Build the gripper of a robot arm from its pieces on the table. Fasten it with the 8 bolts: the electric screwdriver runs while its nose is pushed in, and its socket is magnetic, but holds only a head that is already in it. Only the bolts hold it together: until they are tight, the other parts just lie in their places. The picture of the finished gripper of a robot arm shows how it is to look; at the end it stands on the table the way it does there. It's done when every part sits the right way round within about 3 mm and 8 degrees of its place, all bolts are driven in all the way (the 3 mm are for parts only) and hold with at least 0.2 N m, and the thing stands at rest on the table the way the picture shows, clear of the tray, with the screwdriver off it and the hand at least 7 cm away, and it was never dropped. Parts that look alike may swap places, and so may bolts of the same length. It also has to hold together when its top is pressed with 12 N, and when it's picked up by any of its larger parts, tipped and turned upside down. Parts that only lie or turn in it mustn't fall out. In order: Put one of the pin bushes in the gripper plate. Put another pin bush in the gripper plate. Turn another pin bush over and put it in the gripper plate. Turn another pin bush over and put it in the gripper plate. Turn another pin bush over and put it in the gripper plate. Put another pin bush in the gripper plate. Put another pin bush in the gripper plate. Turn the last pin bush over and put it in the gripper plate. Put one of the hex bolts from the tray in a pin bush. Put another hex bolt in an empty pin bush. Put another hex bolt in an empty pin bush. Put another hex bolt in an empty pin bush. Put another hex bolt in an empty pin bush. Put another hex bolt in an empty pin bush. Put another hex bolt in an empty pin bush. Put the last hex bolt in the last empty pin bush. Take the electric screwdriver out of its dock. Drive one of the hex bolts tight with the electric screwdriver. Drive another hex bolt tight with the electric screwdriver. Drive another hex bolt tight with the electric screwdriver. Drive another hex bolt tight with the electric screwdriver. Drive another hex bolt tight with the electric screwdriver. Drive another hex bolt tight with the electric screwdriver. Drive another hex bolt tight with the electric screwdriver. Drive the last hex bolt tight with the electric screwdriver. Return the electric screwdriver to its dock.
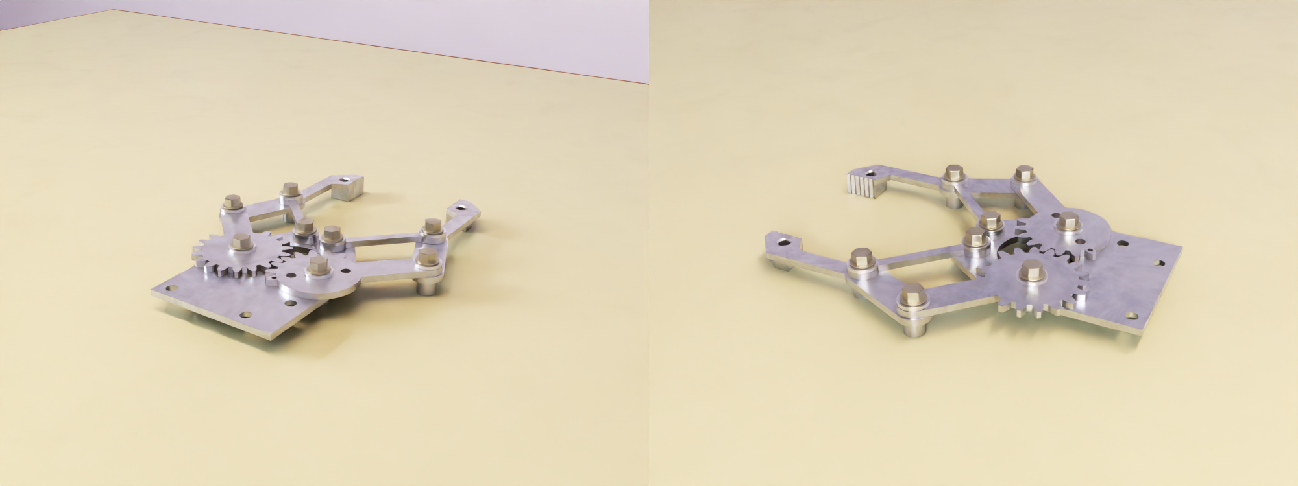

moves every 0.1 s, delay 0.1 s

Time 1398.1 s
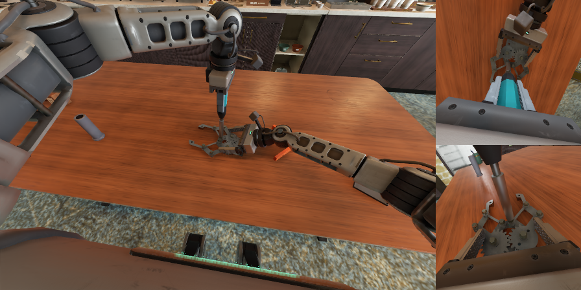C552 R506611344417545533537500593103e595567272 L503574347500600501473501404030e439518314 E508552

hold
L500504501
hold
L500505501
hold
L500505502
L500505502
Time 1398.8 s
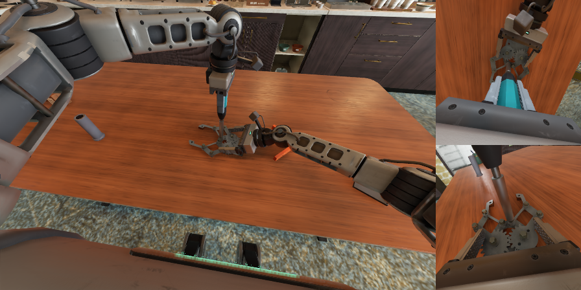C552 R506611344417545533537500593103e595567272 L503575347500600501473501404030e439519315 E508552

L500506502
hold
L500506502
L500507502
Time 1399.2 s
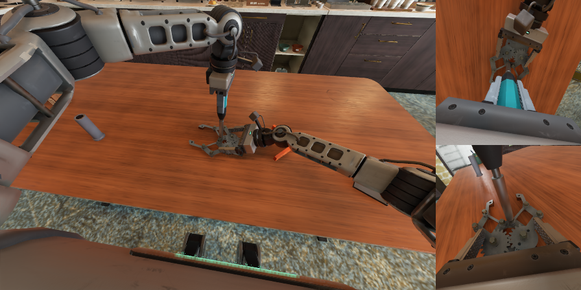C552 R506611344417545533537500593103e595567272 L503575347500600501473501404030e439519315 E508552

hold
L500506501499500500500
hold
hold
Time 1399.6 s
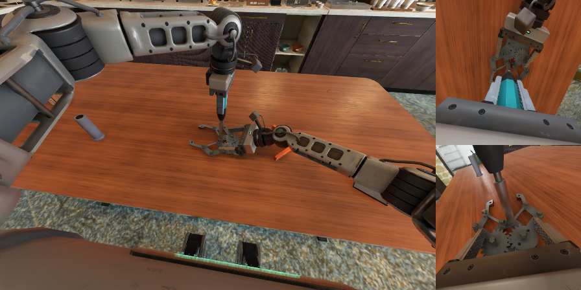C552 R506611344417545533537500593103e595567272 L503576347500600501473501404030e439519315 E508552

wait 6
L500505501
L500506501
L500506501
L500507502
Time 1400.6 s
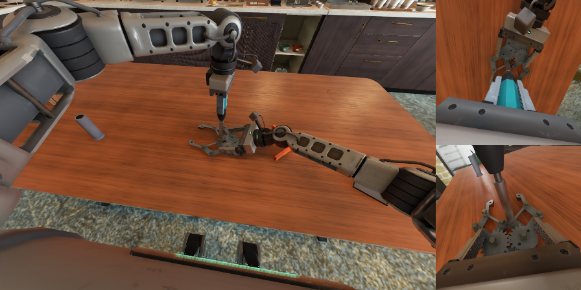C552 R506611344417545533537500593103e595567272 L503577347500600501473501404030e439519315 E508552

L500507502
L500507502
L500507501
hold
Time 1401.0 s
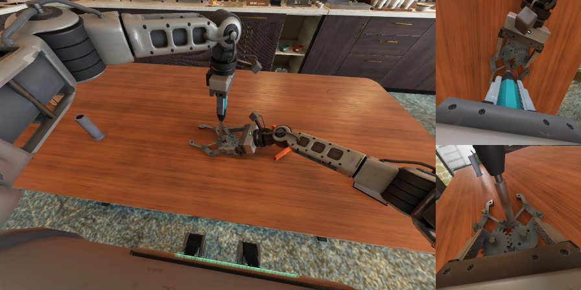C552 R506611344417545533537500593103e595567272 L503577348500600501473501404030e439520315 E508552

L500507501
hold
L500507501
L500507501
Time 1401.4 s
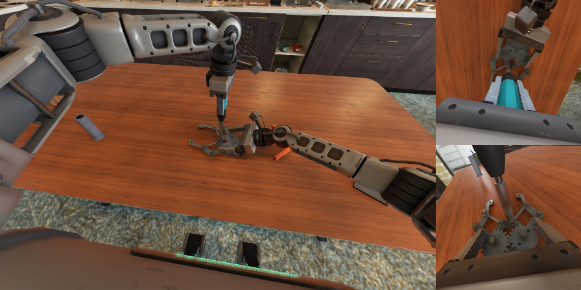C552 R506611344417545533537500593103e595567272 L503577348500600501473501404030e439520315 E508552

L500507501
L500507501
L500508501
hold
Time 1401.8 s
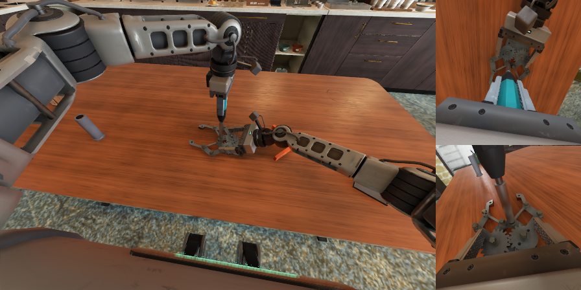C552 R506611344417545533537500593103e595567272 L503578348500600501473501404030e439520315 E508552

hold
L500507501
hold
hold
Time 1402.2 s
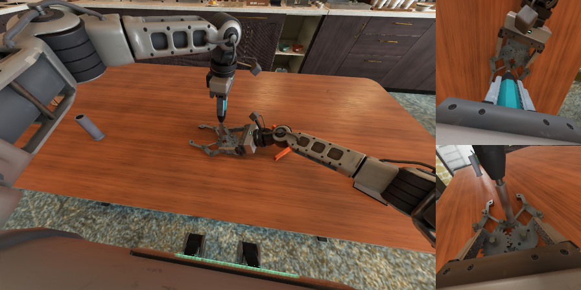C552 R506611344417545533537500593103e595567272 L503578348500600501473501404030e439520315 E508552

hold
hold
hold
hold
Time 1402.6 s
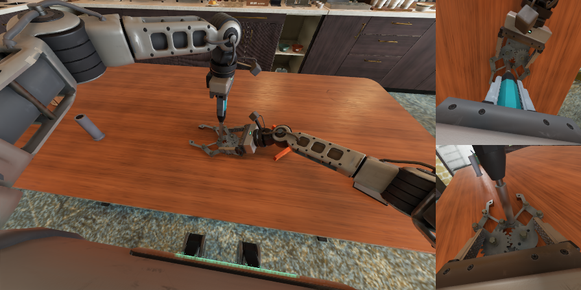C552 R506611344417545533537500593103e595567272 L503578348500600501474501403030e439520315 E508552

hold
hold
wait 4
L500502501
L500498501
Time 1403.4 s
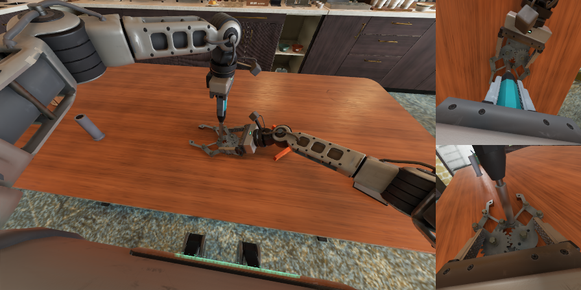C552 R506611344417545533537500593103e595567272 L503578348500600501473501404030e439520315 E508552

L500494501
L500490501
L500487501
L500490501
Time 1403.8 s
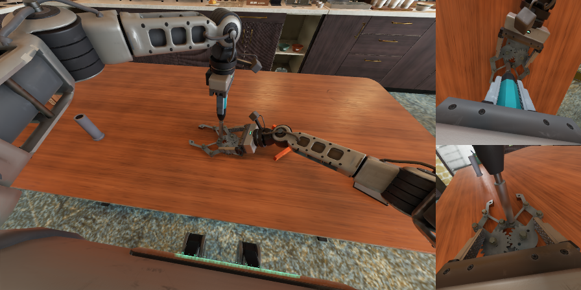C552 R506611344417545533537500593103e595567272 L503574347500600500473500404030e439518314 E508552

L501495502
hold
hold
hold
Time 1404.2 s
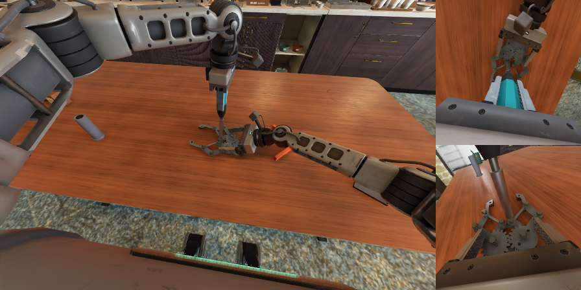C552 R506611344417545533537500593103e595567272 L503573347500600500473500404030e439518314 E508552

hold
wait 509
L506500501
L514500501
L521500501
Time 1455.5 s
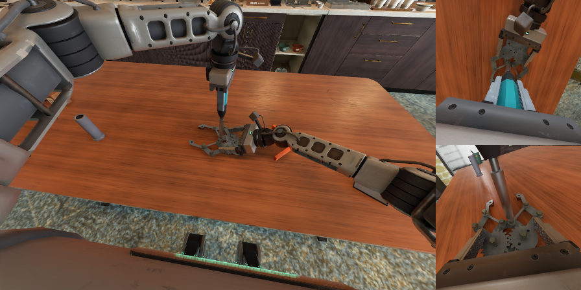C552 R506611344417545533537500593103e595567272 L505573347500600500473500404030e442518314 E508552

L524500502
L519501503
L512503503
L505505502
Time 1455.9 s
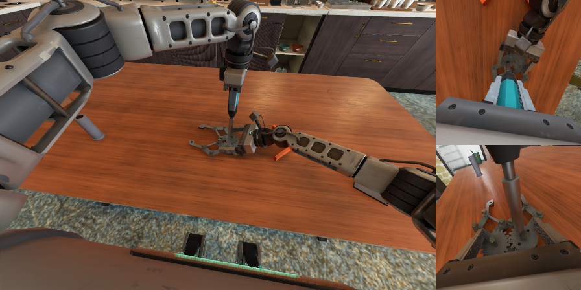C552 R506611344417545533537500593103e595567272 L513573348500600500473500404030e450518314 E508552

L502506502
L501505501
L500503501
L500504501
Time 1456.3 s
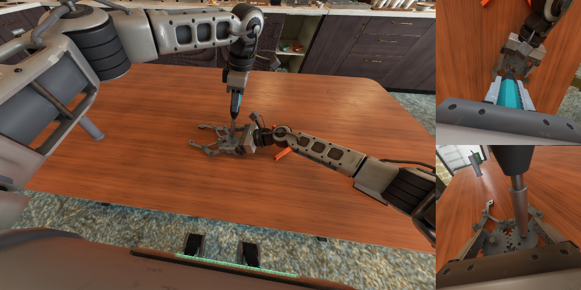C552 R506611344417545533537500593103e595567272 L514575348500600501473501404030e450519314 E508552

L500505501
L500505501
L500505501
L500506501
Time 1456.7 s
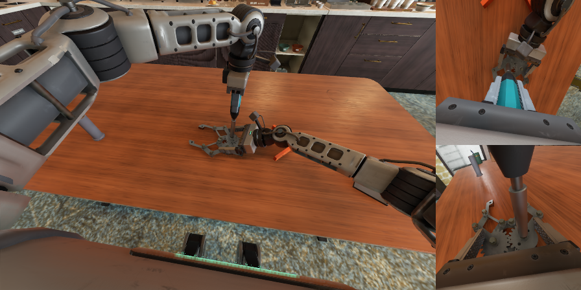C552 R506611344417545533537500593103e595567272 L514575348500600501473501404030e450519315 E508552

hold
L499506501
L500506501
hold
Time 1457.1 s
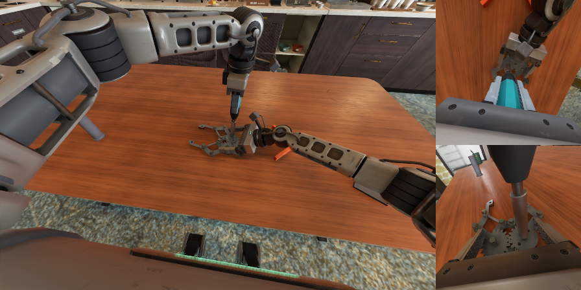C552 R506611344417545533537500593103e595567272 L514576348500600501473501404030e450520315 E508552

L500504501
hold
L500504501
L500504501
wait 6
L500505501
L500506501
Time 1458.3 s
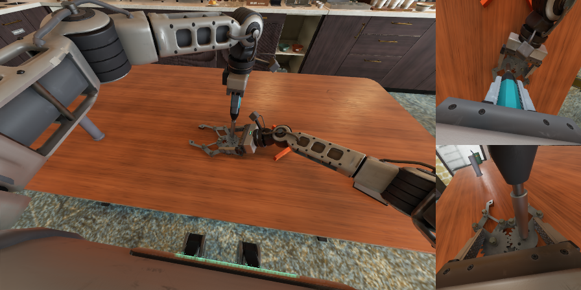C552 R506611344417545533537500593103e595567272 L514576348500600501473501404030e450520315 E508552

L500507501
L500507501
L500507501
L500508502
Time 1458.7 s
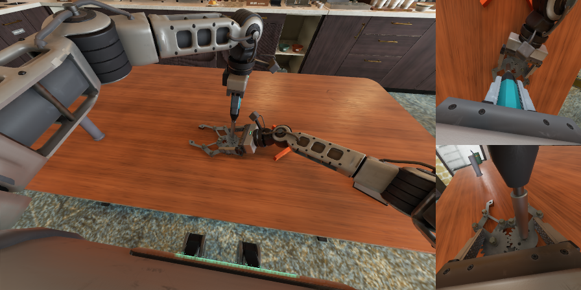C552 R506611344417545533537500593103e595567272 L514577348500600501473501404030e450520315 E508552

hold
L500507501
L499507501
L499507501
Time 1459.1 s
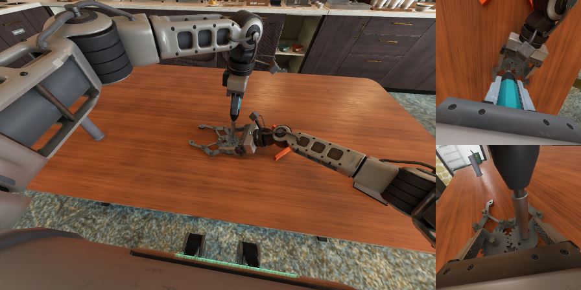C552 R506611344417545533537500593103e595567272 L514577348500600501473501404030e450520315 E508552

L499507501
L500508501
hold
hold
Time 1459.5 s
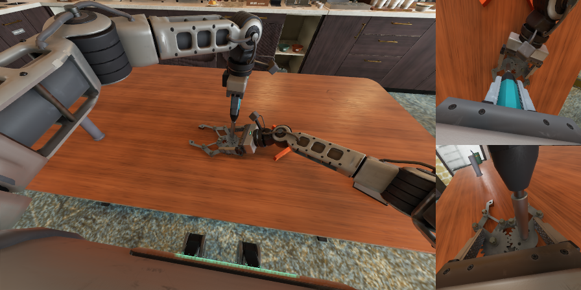C552 R506611344417545533537500593103e595567272 L514578348500600501473501404030e450521315 E508552

hold
L500508501
hold
hold
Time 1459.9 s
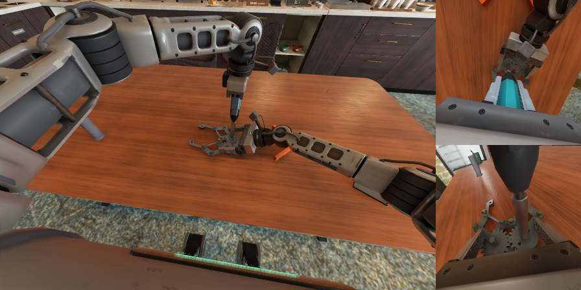C552 R506611344417545533537500593103e595567272 L514578348500600501473501404030e450521315 E508552

hold
hold
L499507501
hold
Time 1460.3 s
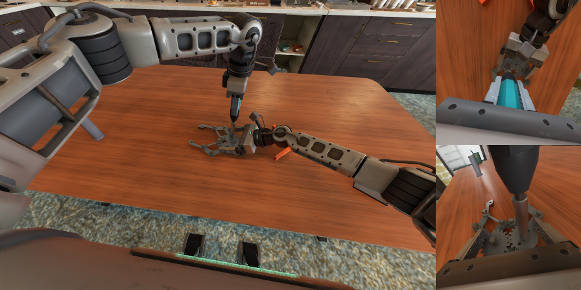C552 R506611344417545533537500593103e595567272 L514578348500600501473501404030e450521315 E508552

hold
hold
L500506501
hold
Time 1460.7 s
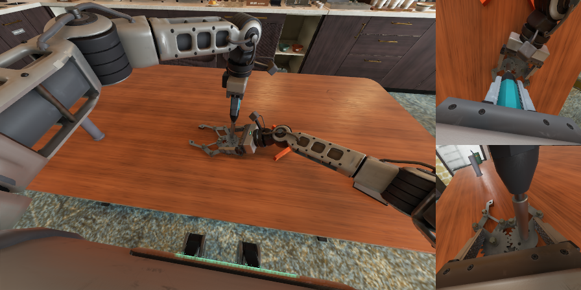C552 R506611344417545533537500593103e595567272 L514578348500600501473501404030e450521315 E508552

hold
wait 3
L500502501
L500497501
L499494501
